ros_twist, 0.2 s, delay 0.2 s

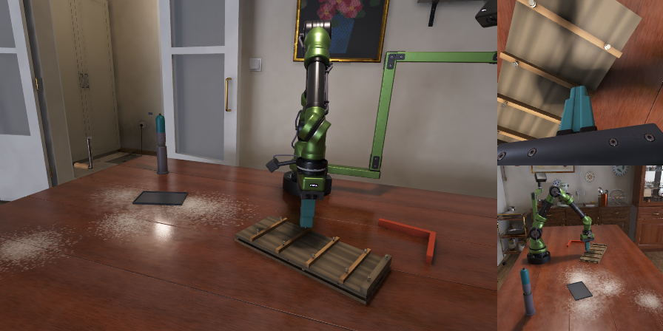R 365 49 51, 0 0 -100, -96 -27 0, 0. Camera 1030 119 371, -91 -30 -27, -32 95 3

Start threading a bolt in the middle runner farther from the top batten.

twist: {linear: {x: 0.001, y: 0.000, z: -0.006}, angular: {x: 0.00, y: 0.00, z: -0.36}}
gripper: {position: 0.000}
